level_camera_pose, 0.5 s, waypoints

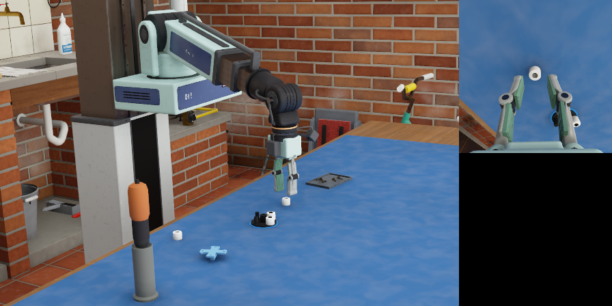R 117 572 1847, 0 100 -1, 62 0 -79, 36. Base. Camera 1379, -1 25 97, 100 4 0
R529643712500600499562500421036 B500500500

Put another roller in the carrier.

R529650712500600500562500421036
